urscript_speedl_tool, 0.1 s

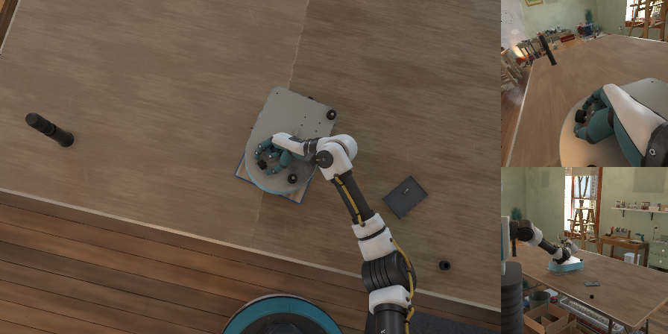R 40 1156 236, -59 68 -44, -60 0 80, 22, tips 15 21 124, 15 72 125, 6 43 74, -10 41 66, -21 39 59. Base. Camera 1259, 0 98 19, 100 0 0

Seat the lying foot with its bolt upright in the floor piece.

speedl(in_tool([0.000, 0.000, 0.000, 0.00, 0.00, 0.00]), a=5)
rq_move(212)
set_thumb([0.000, 0.000, 0.000])
set_index([0.000, 0.000, 0.000])
set_middle([0.000, 0.000, 0.000])
set_ring([0.000, 0.000, 0.000])
set_little([0.000, 0.000, 0.000])
set_base([0.000, 0.000, 0.00])
